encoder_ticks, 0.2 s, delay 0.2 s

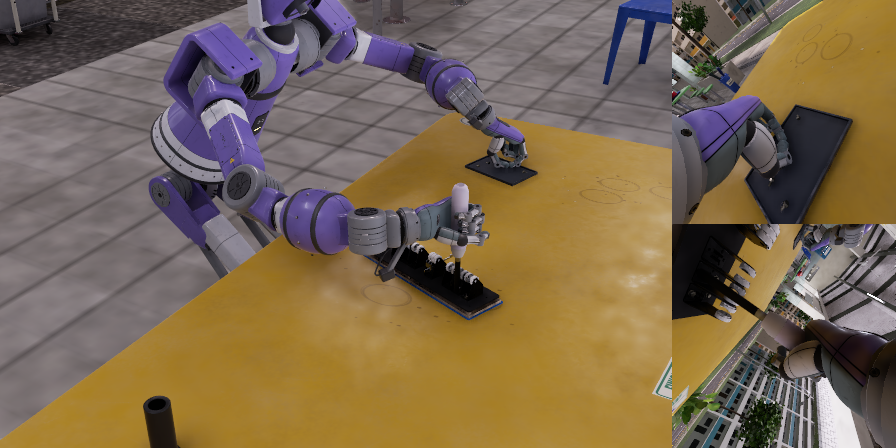R joints 88 36 -25 51 -55 53 12, 768 -275 162, 98 18 -3, -18 98 0, 0, tips 35 65 102, 20 40 65, 5 39 65, -10 37 58. L joints 84 55 -59 109 29 -92 87, 559 307 -2, 3 2 -100, -74 -67 -3, 0, tips 18 -41 106, 19 -54 108, 7 -45 63, -10 -43 56. Torso joints 293. Base. Camera 1275 -1522 905, -49 73 -48, 84 54 -3
3044,2457,1760,2633,1420,2654,2181,0,35,65,102,20,40,65,5,39,65,-10,37,58,3007,2678,1380,3285,2382,1004,3037,0,18,-41,106,19,-54,108,7,-45,63,-10,-43,56,293,0,0,2048

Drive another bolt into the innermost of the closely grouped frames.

3050,2470,1755,2663,1416,2643,2210,0,34,65,101,21,47,58,5,47,59,-10,44,53,3015,2692,1385,3319,2391,1003,3010,0,19,-44,105,20,-50,105,7,-45,64,-10,-42,56,293,0,0,2048
